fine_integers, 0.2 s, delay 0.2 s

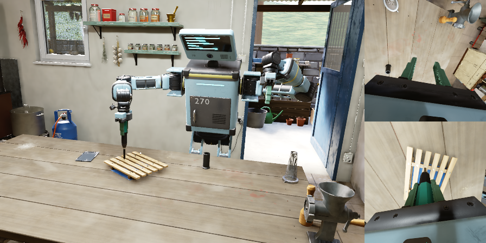R 469 -425 204, 1 0 -100, -100 7 -1, 29. L 456 332 441, 42 0 -91, 91 0 42, 44. Base. Camera 1877 245 691, -94 -22 -26, -24 97 3
46942,-42513,20433,-21443,22919,-66,2919,45598,33194,44092,19820,19780,4357,4378,0,0,0

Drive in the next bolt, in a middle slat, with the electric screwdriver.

46817,-42672,19313,-21457,22923,-24,27,45708,33017,44118,19833,19788,4362,4378,3,-16,-2
